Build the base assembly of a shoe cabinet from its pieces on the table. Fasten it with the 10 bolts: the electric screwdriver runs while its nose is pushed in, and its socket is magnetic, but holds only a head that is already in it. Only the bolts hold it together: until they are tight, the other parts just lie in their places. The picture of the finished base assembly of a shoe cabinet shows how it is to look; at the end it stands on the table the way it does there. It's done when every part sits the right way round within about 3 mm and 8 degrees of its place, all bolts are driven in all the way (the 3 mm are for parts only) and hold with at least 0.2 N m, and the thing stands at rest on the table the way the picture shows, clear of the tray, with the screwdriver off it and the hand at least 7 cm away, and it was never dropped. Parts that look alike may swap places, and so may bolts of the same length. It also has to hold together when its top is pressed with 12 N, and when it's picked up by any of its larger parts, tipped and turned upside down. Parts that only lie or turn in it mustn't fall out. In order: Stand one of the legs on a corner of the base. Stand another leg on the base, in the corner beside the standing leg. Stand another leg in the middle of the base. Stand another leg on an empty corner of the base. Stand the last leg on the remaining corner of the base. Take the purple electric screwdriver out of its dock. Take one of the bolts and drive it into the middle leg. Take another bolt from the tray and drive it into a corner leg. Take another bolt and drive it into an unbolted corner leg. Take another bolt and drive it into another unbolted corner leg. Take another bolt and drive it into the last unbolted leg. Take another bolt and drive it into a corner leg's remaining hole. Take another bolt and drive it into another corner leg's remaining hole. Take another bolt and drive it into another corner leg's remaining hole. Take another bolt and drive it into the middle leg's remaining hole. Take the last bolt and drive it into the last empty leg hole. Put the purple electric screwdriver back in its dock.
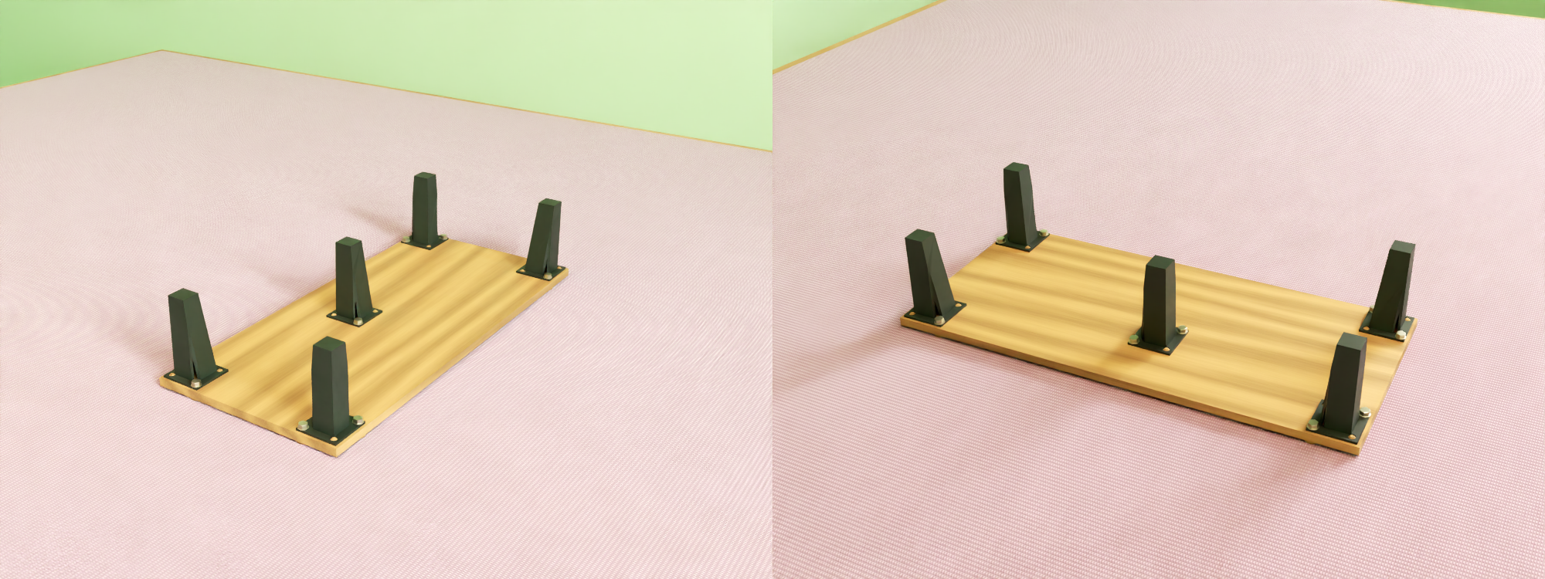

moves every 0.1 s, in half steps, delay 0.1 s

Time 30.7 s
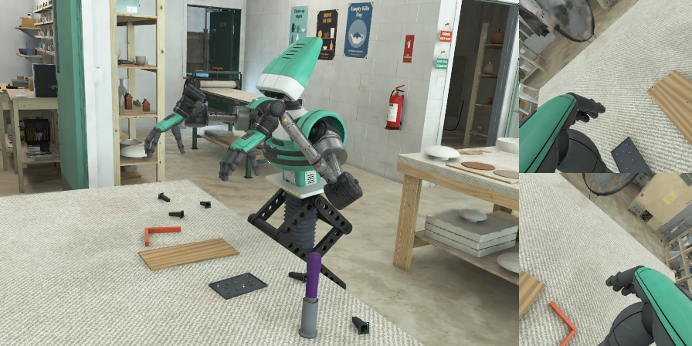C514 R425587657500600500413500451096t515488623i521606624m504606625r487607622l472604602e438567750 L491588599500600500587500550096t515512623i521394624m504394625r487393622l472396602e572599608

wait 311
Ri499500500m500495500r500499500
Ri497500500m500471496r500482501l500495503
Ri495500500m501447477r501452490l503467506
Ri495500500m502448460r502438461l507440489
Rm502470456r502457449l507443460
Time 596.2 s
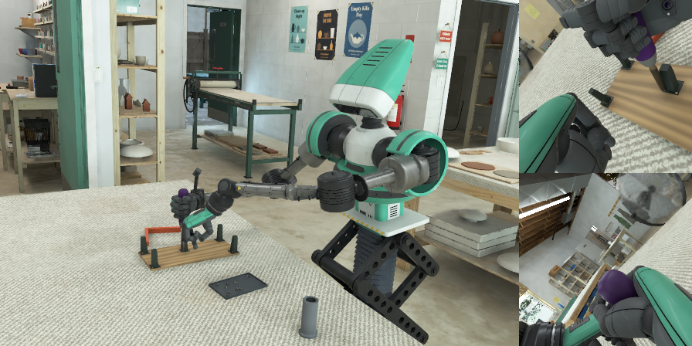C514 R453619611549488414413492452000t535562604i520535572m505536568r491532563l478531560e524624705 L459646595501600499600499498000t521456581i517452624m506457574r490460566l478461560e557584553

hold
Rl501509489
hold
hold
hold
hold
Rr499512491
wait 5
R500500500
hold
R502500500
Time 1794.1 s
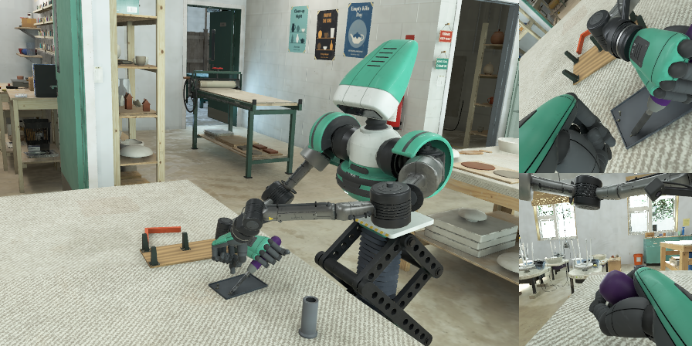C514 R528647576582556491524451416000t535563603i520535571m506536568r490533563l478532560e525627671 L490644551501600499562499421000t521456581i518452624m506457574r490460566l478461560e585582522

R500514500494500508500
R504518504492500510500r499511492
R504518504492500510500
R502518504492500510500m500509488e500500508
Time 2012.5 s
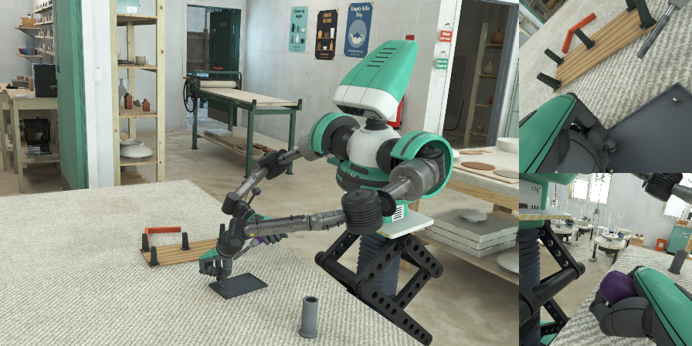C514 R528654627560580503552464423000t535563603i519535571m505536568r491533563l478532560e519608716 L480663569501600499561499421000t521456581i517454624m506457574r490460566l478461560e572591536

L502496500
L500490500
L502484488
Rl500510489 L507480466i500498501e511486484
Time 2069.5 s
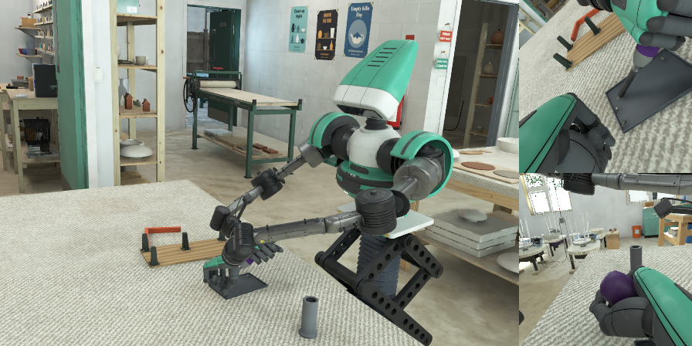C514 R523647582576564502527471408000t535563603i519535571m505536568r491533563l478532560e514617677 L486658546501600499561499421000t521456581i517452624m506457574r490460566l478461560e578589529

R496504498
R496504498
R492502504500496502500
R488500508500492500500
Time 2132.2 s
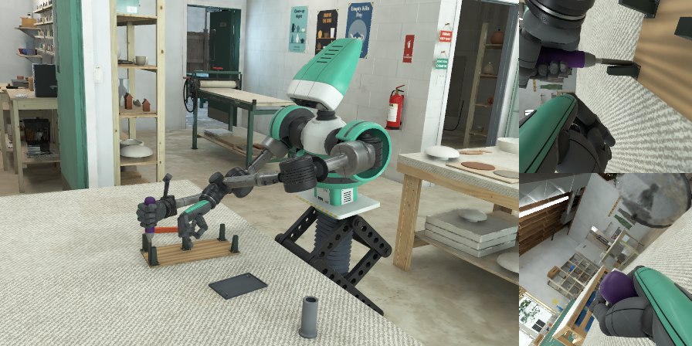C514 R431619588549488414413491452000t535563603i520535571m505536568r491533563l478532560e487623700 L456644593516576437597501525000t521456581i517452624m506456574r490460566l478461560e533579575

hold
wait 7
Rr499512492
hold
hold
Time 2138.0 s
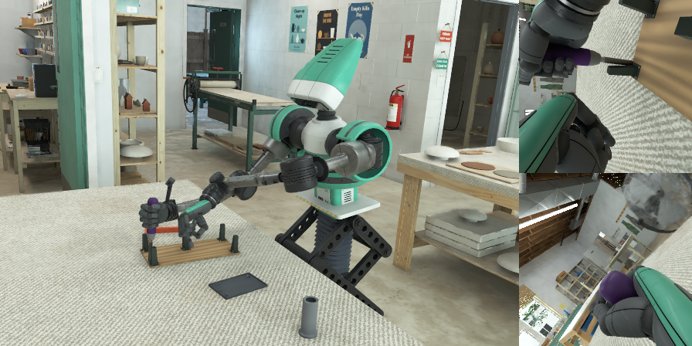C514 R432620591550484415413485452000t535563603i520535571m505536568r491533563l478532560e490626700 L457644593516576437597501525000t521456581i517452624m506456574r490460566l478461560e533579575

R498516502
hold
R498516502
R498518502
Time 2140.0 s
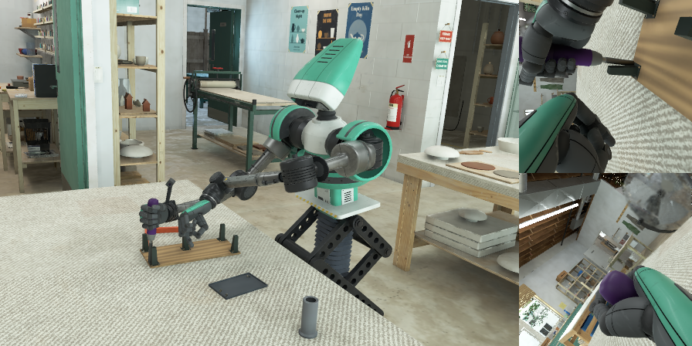C514 R432621591550484415413485452000t536563603i520535571m505536568r491532563l478532559e490626700 L457644593516576437597501525000t521456581i517452624m506456574r490460566l478461560e533579575

R494500500
R494498500
hold
Rr499512493l500511489
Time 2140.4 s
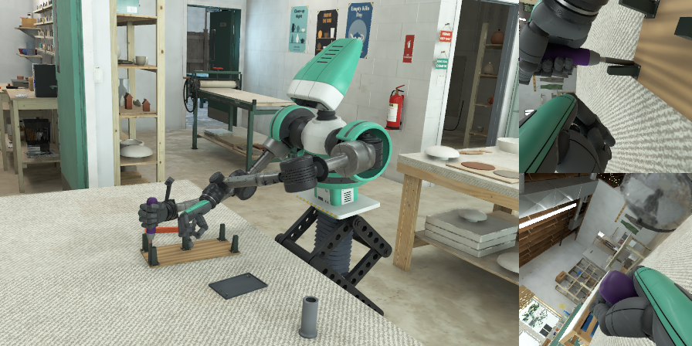C514 R432620591549483415413487452000t536563603i520535571m505536568r491532563l478531559e490625700 L457644593516576437597501525000t521456581i517452624m506457574r490460566l478461560e533579575

Rm501510490
hold
hold
hold
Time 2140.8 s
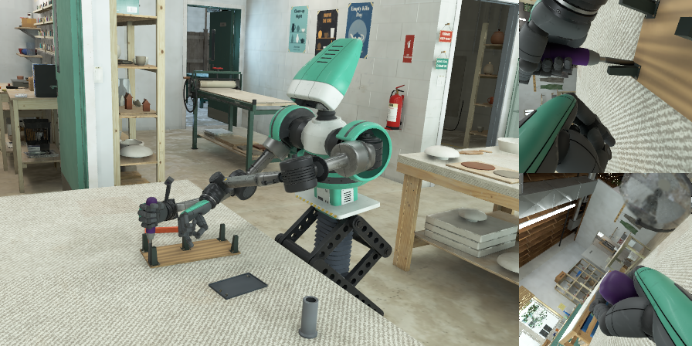C514 R431620591549483415413487453000t535563603i520535571m505536568r491533563l478532560e490625700 L457644593516576437597501525000t521456581i517452624m506457574r490460566l478461560e533579575

hold
hold
hold
hold
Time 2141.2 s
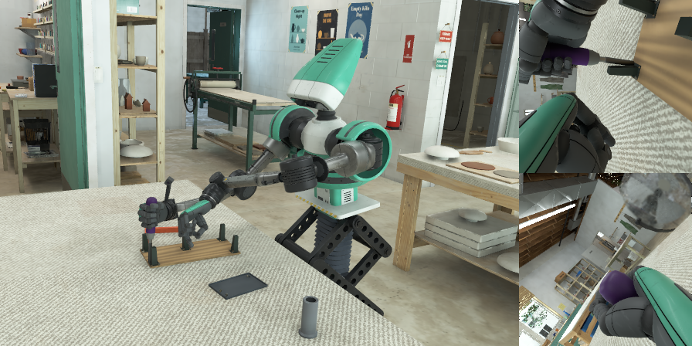C514 R431620591549483415413487453000t535563603i520535571m505536568r491533563l478532560e490625700 L457644593516576437597501525000t521456581i517452624m506457574r490460566l478461560e533579575

Rr499511492
hold
hold
Rr498511492
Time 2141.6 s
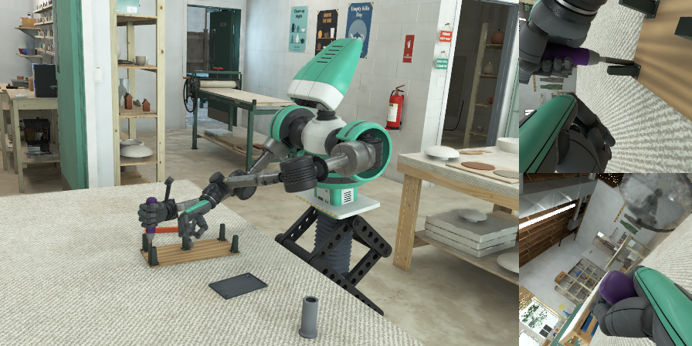C514 R431620591549483415413487453000t535563603i520535571m505536568r491533563l478532560e490625700 L457644593516576437597501525000t521456581i517452624m506457574r490460566l478461560e533579575

hold
hold
R498504506498500500500
R496502514492500498500
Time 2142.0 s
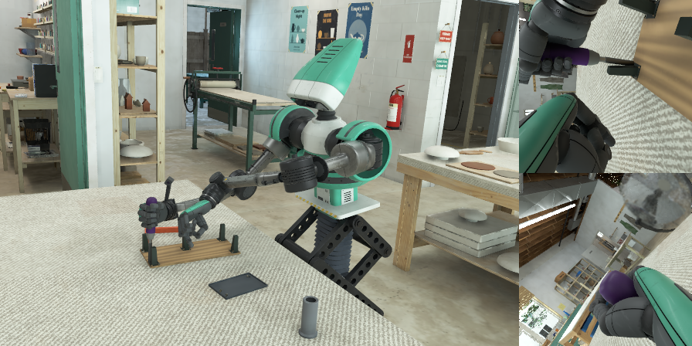C514 R431620591549483415413487453000t535563603i520535571m505536568r490533563l478532560e490625700 L457644593516576437597501525000t521456581i517452624m506457574r490460566l478461560e533579575

R493500524486500496500
R493500530482500495500m500509489
R495502534478500497500l499510489
R497502538476500499500
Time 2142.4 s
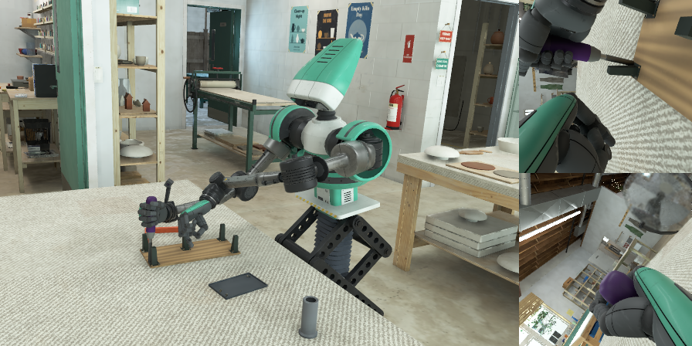C514 R430618596549472417413484454000t535563603i520535571m505536568r490533563l478532560e493627699 L457644593516576437597501525000t521456581i517452624m506456574r490460566l478461560e533579575

R497502540476500499500m501509489
R497500538476500497500
R497492530482500499500r499512492
R500478514494500500500
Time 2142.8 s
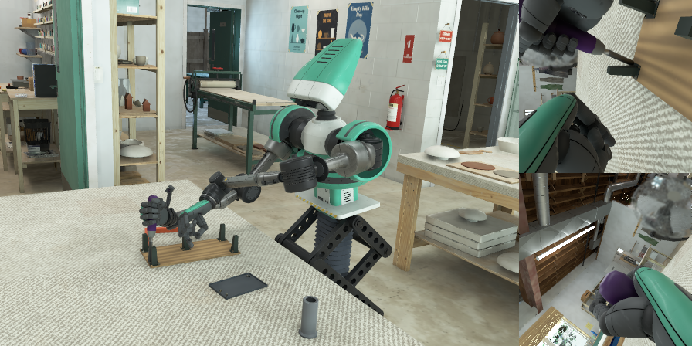C514 R430618603548460422412478457000t535563603i520535571m505536568r490533563l478532560e494628698 L457644593516576437597501525000t521456581i517452624m506457574r490460566l478461560e533579575

R502462496508500500500e495502524
R503450472524500501500
R503444456534498503500
R504444448540500503500l500511489
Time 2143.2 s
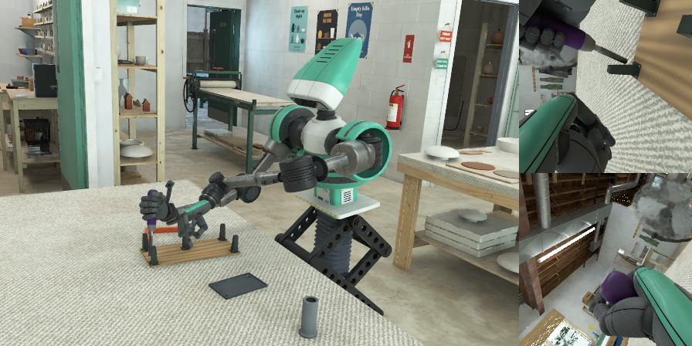C514 R430611601548466420412481455000t535563603i520535571m505536568r491533563l478532560e492627703 L456644593516576437597501525000t521456581i517452624m506457574r490460566l478461560e533579575

R502450452538500503500m502509489
R503460464528502503500
R499474478520502503500
R500488490r499511492
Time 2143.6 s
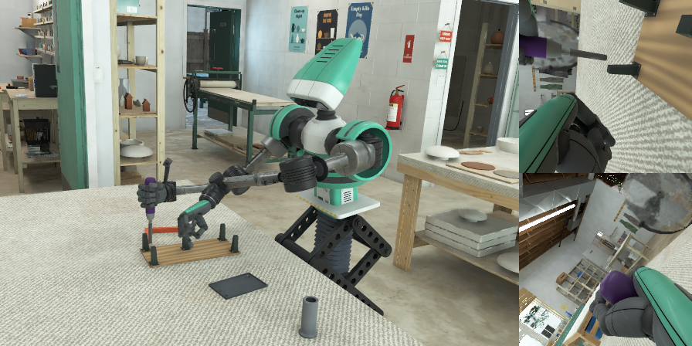C514 R430603592549483414413490452000t535563603i520535571m506536568r491533563l478532560e484622707 L456644593516576437597501525000t521456581i517452624m506456574r490460566l478461560e533579575

hold
hold
hold
hold
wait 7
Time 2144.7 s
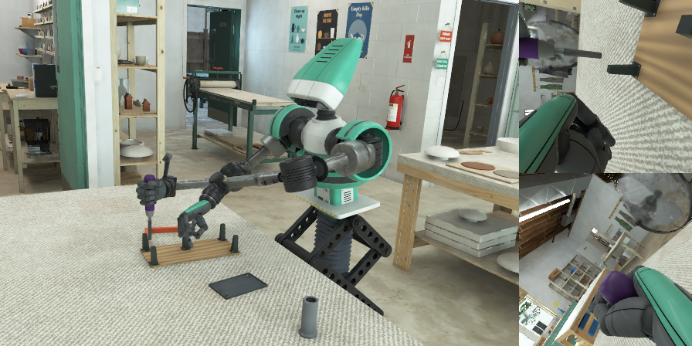C514 R430602591549487414413492452000t535563603i520535571m505536568r491533563l478532560e482620708 L456644593516576437597501525000t521456581i517452624m506457574r490460566l478461560e533579575

hold
hold
hold
hold
hold
Rr499512492
Rm501509488
hold
hold
hold
hold
Rm501509489
hold
hold
Ri502510484
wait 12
Rr499512493
hold
hold
hold
hold
hold
hold
Rr499511492
hold
hold
hold
hold
hold
hold
hold
hold
hold
hold
Rr498511492
hold
hold
hold
hold
hold
hold
hold
Rm501510490r499512492
hold
hold
hold
hold
Rm501509489
hold
hold
hold
hold
hold
hold
hold
hold
Rr499512492
Rl500511490
hold
hold
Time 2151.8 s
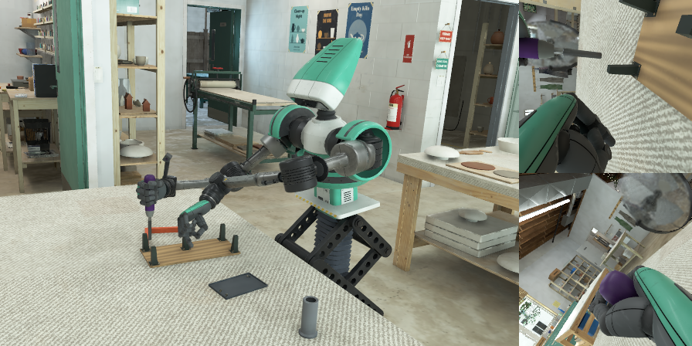C514 R430602591549487414413492452000t536563603i520535571m505536568r491533563l478532560e482620708 L456644593516576437597501525000t521456581i517452624m506456574r490460566l478461560e533579575

hold
Rl500510489
hold
hold
hold
hold
hold
hold
hold
Rl499510489
Rm501509488
hold
hold
hold
hold
Rl500510489
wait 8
Rm502509489
hold
hold
Ri501511484
hold
Rr499511492
Rm501509489l500510488
hold
hold
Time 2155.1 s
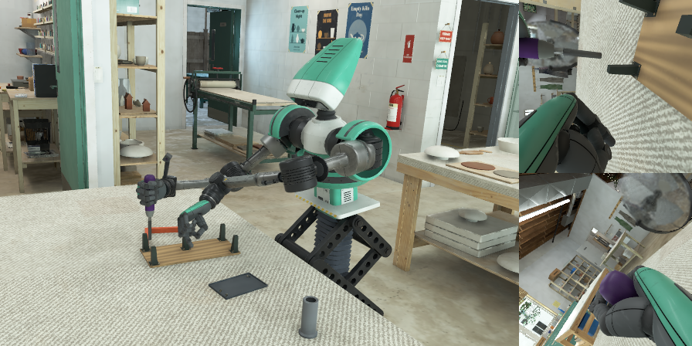C514 R430602591549487414413492452000t535563603i519535571m506536568r491533563l478532560e482620708 L456644593516576437597501525000t521456581i517452624m506457574r490460566l478461560e533579575

hold
hold
hold
hold
hold
Ri502511484l500511489
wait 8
R504494500502498502500 L500500500502502500500
R508488502 L500502498506510502500
R518488511506492506500 L500506492512520502500
R541504527512480514500e481488541 L498510488518532503500
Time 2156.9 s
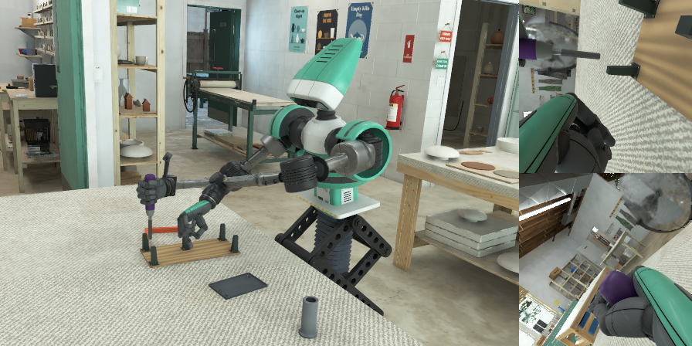C514 R431601591549488414413491451000t535563603i520535571m506536568r491533563l478532559e482619709 L456644593514577438598500522000t521456581i517452624m506456574r490460566l478461560e534579574

R557516538517470519500 L496514486526542503500
R567526544519464523500 L497516484530548501500
R572526548519462527500 L495516482530548497500
R574528552517462529500e489484542 L495516480530548495500e551490464
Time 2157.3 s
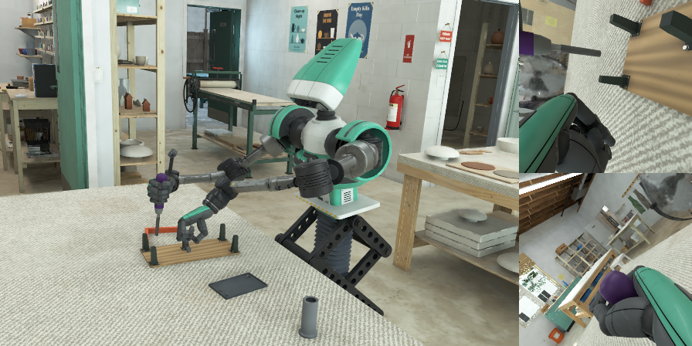C514 R444605599567505426427487433000t535563603i519535571m506536568r491533563l478532559e479617720 L455648590496588452600499490000t521456581i517452624m506457574r490460566l478461560e548579562

R574528552515460530500l500511490 L493516480530548493500
R572530550511460530500r499512493 L491516482530548491500
R571532544509462530500i502510484 L491518484528546491500
R569532540507464530500 L489514480526544489500
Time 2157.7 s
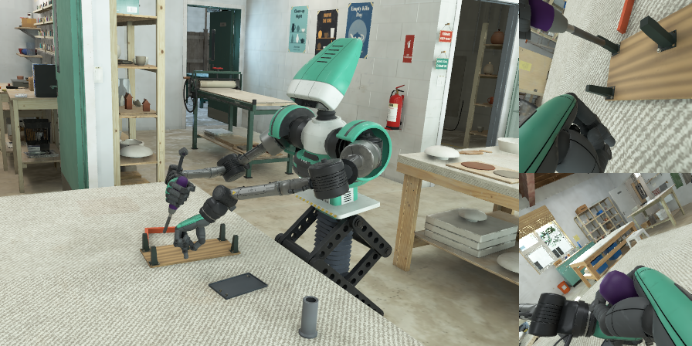C514 R458611609580524444447483417000t535563603i520535571m506536568r491533563l478532560e478615725 L453652588490595470592498461000t521456581i517452624m506457574r490460566l478461560e553577558

R569528538505464530500e497492516 L489512480524542487500
R573528542501462532500 L489512484524544485500
R580530549499460532500 L490514486521544483500
R580532553497460532500 L492512490518538485500
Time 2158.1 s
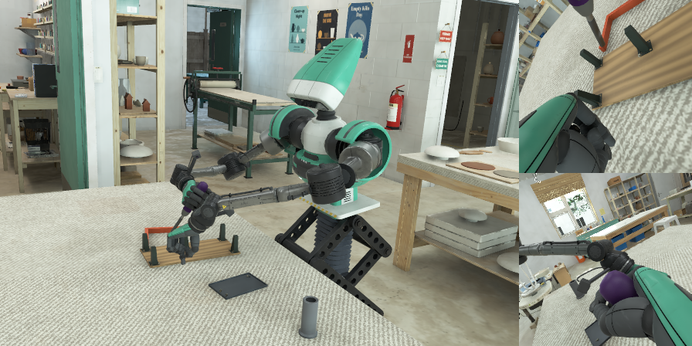C514 R473619617584542466474477406000t535563603i520535571m506536568r491533563l478532560e478614729 L451655585494599490576498435000t521456581i517452624m506457574r490460566l478461560e550583561

R578532553495460532500r498511492e505498526 L494508496512526490500
R578530551491460532500 L498504498506514496500
R580530551489460532500
R582530547487460530500l499510489
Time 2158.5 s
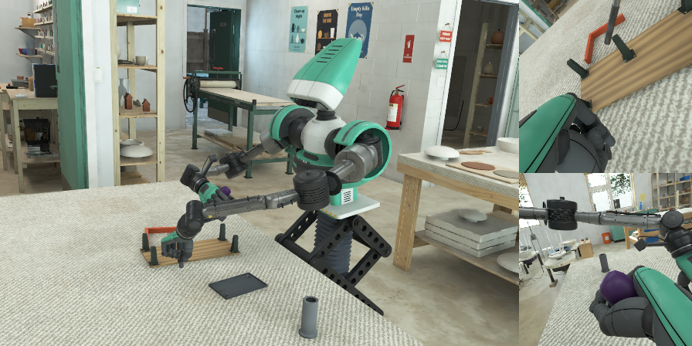C514 R489626629579560487505471404000t535563603i520535571m506536568r490533563l478532560e480615735 L450657584501600500561500421000t521456581i517452624m506456574r490460566l478461560e543588568

R584530545485462529500e509502522
R577530543483464527500
R569528544483466523500r499511492
R553522534487474516500
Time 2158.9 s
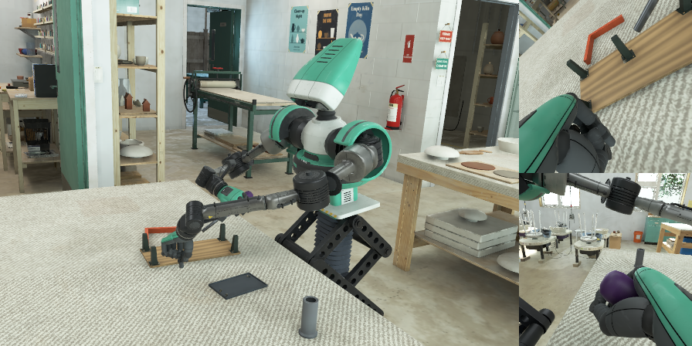C514 R507635640565576500540466415000t535563603i520535571m506536568r490533563l478532560e483616741 L450657584501600500561500421000t521456581i517452624m506457574r490460566l478461560e543589568

R537512523492482510500m500509489
R518504509496490506500
hold
R500498500m501509489
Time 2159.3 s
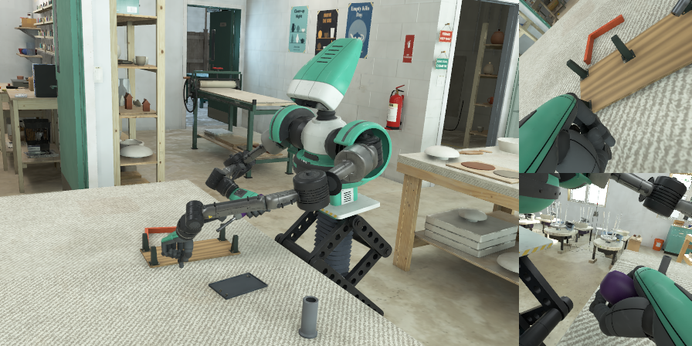C514 R513637644560580503551464422000t535563603i520535571m505536568r491533563l478532560e484617742 L450657584500600500561499421000t521456581i517452624m506457574r490460566l478461560e543589568

hold
hold
R500498500498500502500l500510488
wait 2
B499503500
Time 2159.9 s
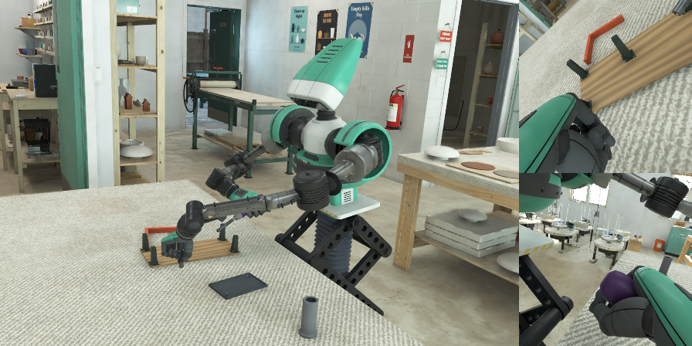C514 R513638644560580503551464422000t535563603i520535571m505536568r491533563l478532559e484617742 L450657584501600500561499421000t521456581i517452624m506456574r490460566l478461560e543589568

B497512500
Rm502509489 B494523500
B492533500
Rr499511492 B489541501
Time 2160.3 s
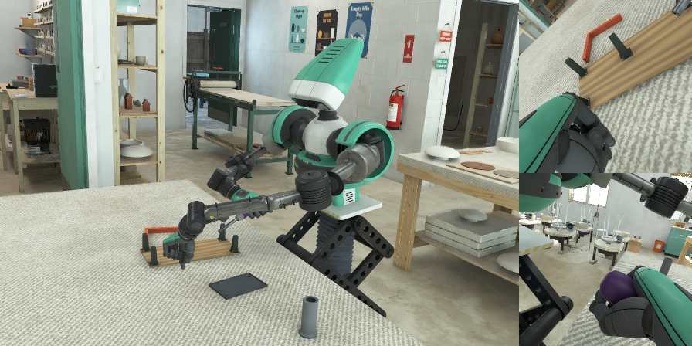C514 R516638642561580502551463422000t535563603i520535571m505536568r491533563l478532559e487617738 L453658581501600499561499421000t521456581i517452624m506456574r490460566l478461560e546588564

B488547501
B487551500
B487553500
B486552500
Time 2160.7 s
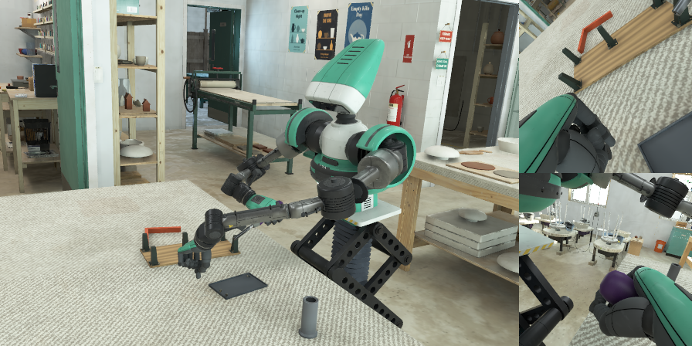C514 R532638625560580503551464422000t535563603i520535571m506536568r491533563l478531559e505617720 L469657564501600500561499421000t521456581i517452624m506457574r490460566l478461560e563589546

B488547500
Rl500511489 B489541500
Rm501509489 B491533501
B494523500
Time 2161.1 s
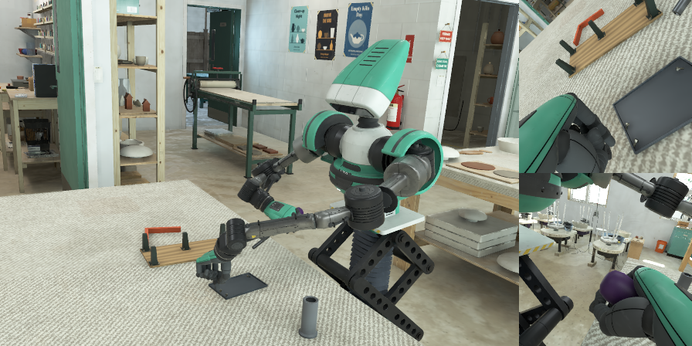C514 R546637610560580503552464422000t535563603i520535571m506536568r491533563l478532559e517617707 L483657550500600500561500421000t521456581i517452624m506457574r490460566l478461560e576589533

B498512500
hold
hold
hold
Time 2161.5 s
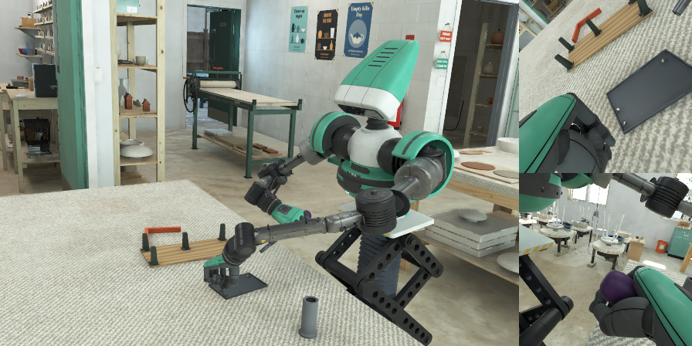C514 R549638607560580503552464422000t535563603i520535571m506536568r491533563l478532559e519617704 L486657546500600500561500421000t521456581i517452624m506456574r490460566l478461560e578589531

hold
hold
hold
Rr499512492
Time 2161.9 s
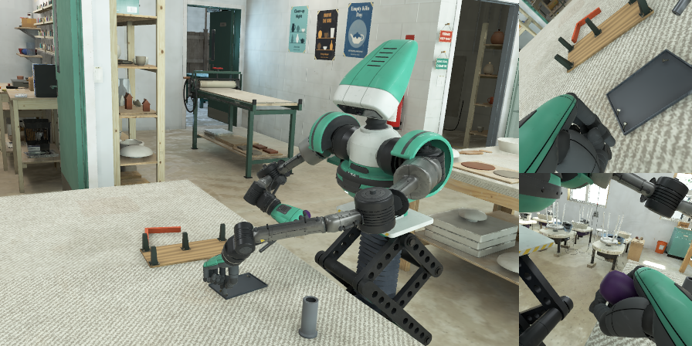C514 R549637607560580503552464422000t535563603i520535571m506536568r491533563l478532559e519617704 L486657547500600500561500421000t521456581i517452624m506456574r490460566l478461560e578589531

hold
hold
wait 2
Rl500511490
hold
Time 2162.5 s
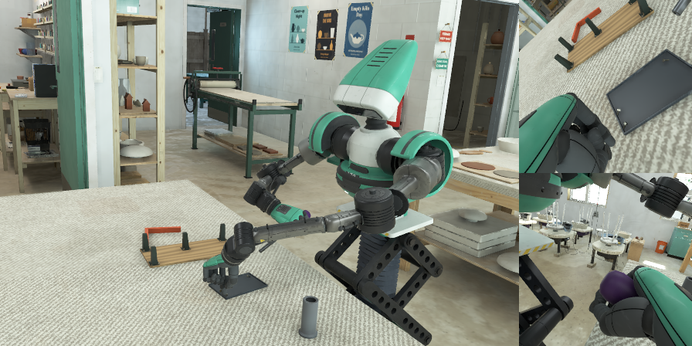C514 R549638607560580503552464422000t535563603i520535571m506536568r491533563l478532559e519617704 L485657547500600500561500421000t521456581i517452624m506457574r490460566l478461560e578589531

hold
hold
hold
Rl499510489
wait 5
R500500500
R500508500
R500520500
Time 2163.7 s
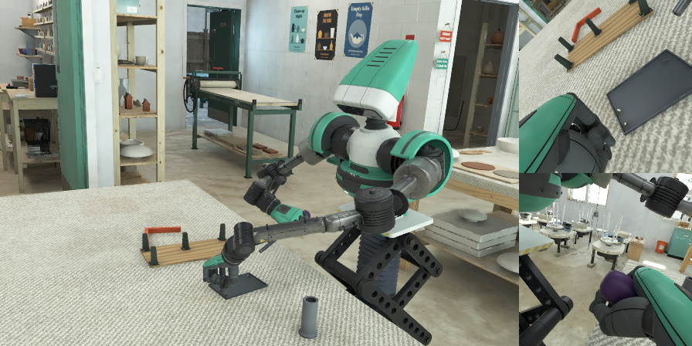C514 R548638607560580503552464422000t535563603i520535571m506536568r491533563l478532560e519617704 L485657547501600500561499421000t521456581i517452624m506457574r490460566l478461560e578589531

R498540502
R498556502
R500566502498502502500
R500566502
